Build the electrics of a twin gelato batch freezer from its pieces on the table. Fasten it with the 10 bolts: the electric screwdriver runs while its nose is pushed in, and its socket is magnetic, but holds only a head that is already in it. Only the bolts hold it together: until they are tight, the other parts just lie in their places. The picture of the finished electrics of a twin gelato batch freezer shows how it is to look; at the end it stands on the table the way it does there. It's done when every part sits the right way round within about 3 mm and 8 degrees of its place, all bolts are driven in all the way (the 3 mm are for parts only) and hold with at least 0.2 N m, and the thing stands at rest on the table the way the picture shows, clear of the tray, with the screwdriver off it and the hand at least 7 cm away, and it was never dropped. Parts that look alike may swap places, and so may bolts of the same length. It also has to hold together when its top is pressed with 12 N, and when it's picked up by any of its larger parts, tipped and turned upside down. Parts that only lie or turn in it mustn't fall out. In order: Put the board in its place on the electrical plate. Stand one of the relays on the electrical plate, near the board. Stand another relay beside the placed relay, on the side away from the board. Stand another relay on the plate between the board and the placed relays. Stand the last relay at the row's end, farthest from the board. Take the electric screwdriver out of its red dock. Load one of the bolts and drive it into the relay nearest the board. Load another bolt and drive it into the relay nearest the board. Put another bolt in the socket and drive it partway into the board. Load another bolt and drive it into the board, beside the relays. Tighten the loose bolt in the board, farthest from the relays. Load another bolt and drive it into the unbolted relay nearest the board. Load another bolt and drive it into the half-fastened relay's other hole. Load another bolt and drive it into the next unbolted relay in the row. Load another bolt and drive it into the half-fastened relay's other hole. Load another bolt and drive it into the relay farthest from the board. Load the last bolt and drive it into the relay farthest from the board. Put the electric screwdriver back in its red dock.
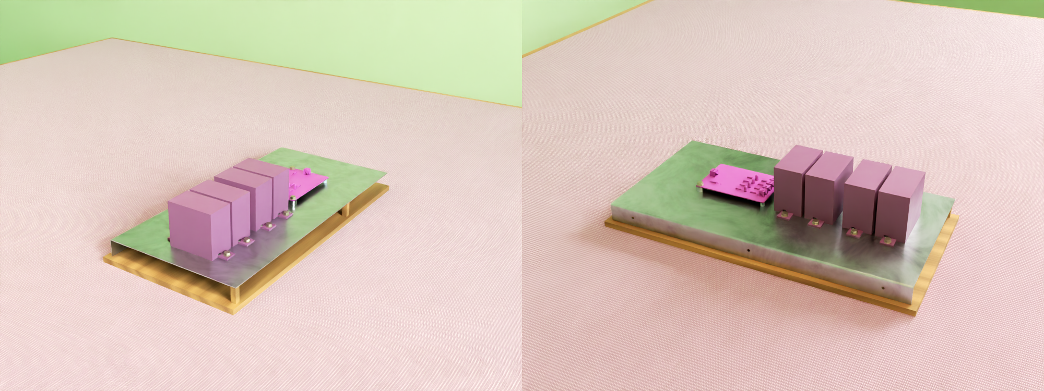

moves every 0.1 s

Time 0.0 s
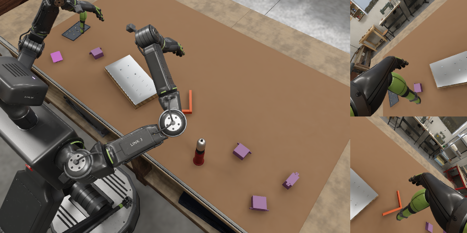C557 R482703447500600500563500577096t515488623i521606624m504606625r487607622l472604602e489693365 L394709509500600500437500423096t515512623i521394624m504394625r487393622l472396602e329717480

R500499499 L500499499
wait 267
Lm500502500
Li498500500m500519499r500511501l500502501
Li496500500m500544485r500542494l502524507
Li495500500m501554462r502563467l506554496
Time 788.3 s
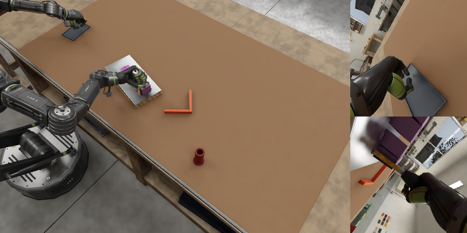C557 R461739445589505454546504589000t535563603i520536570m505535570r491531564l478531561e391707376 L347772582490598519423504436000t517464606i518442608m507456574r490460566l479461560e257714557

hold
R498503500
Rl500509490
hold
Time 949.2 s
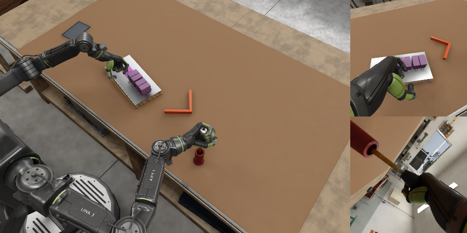C557 R532724365598503478521506598000t535563603i520536570m505535570r491531564l478531560e459705280 L426746461521584450434474429025t517480607i516426607m507456574r490460566l479461560e328725454

R498520499501499501500
R499524500
R499526500
R497524500
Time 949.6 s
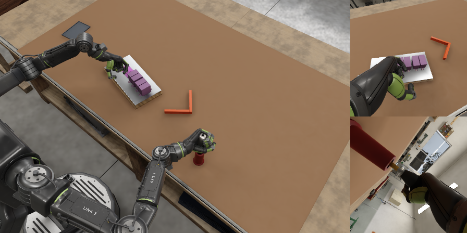C557 R532735365598504479521505598000t535563603i520536570m505535570r491531564l478531560e460707281 L426746461521584450434474429025t517480607i516426607m507456574r490460566l479461560e328725454

R497518500
R497511500
R498505499m500508488
hold
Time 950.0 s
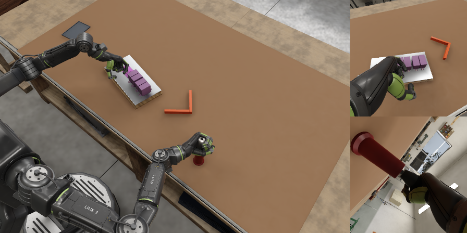C557 R531740364598504479521505598000t535563603i520536570m505535570r491531564l478531560e460709282 L426746461521584450434474429025t517480607i516426607m507456574r490460566l479461560e328725454

hold
Rl501509492
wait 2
R498498500
R498499500l501509491
R498501500
R499502500
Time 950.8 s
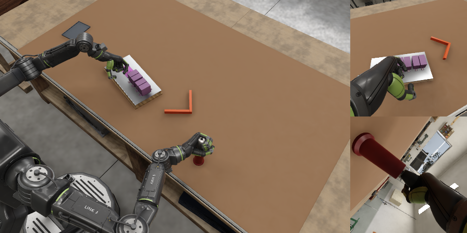C557 R531740364598504479521505598000t535563603i520536570m506535570r491531564l478531560e460709282 L426746461521584450434474429025t517480607i516426607m507456574r490460566l479461560e328725454

R499502499
R499502499
R499503499
R498503500
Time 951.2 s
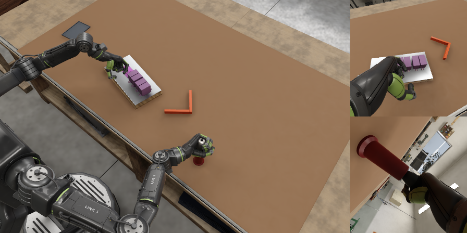C557 R532742364598504479521505598000t535563603i520536570m506535570r491531564l478531560e460710283 L426746461521584450434474429025t517480607i516426607m507456574r490460566l479461560e328725454

R498503500
R498503500
R498503500
R498497499
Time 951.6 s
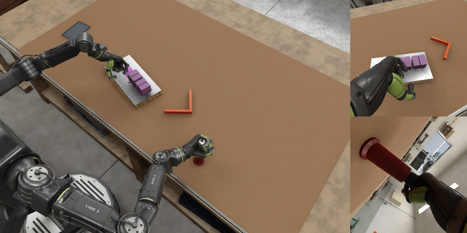C557 R532744364598504479521505598000t535563603i520536570m506535570r491531564l478531560e460711283 L426746461521584450434474429025t517480607i516426607m507456574r490460566l479461560e328725454

hold
R498496499500500500500
hold
Rr500510490
R498498500
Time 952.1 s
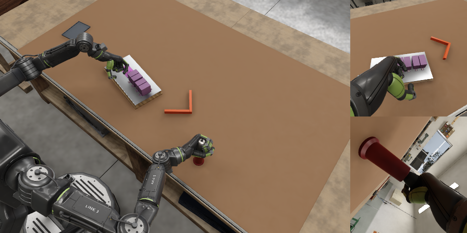C557 R532743364598504479521505598000t535563603i520536570m506535570r491531564l478531560e460710283 L426746461521584450434474429025t517480607i516426607m507456574r490460566l479461560e328726454

Rt499502500i500502499m500503497r499504496l500504496
Rt499493508i500499514m500500503r499503499
Rt495472519i501513542m499511530r499503517l501500504
R499498499500500500500t485441521i503547554m499536549r497526548l500508530
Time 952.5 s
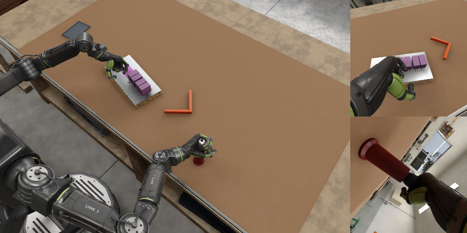C557 R531743365598504479521505598000t533544618i520540603m504539591r491532577l476530566e460711283 L426746461521584450434474429025t517480607i516426607m507456574r490460566l479461560e328725454

Rt487441511i504564537m500567545r496557554l497539546
Rt488461501i500548510m500557522r498566533l496571531
Rt491478496i499523498m499527504r500548507l496556510
Ri498509498m499512499l497531494
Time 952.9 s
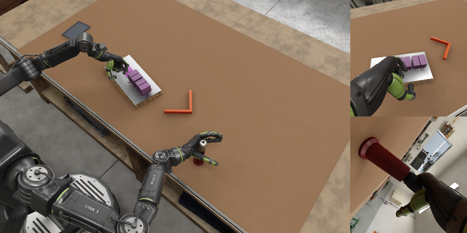C557 R531743364598504479521505598094t517491624i521601626m505600626r488601623l472596606e460710283 L426746461521584450434474429025t517480607i516426607m507456574r490460566l479461560e328725454

Ri499506498r500509498l500511495
hold
R495498500i500502499
R491497501
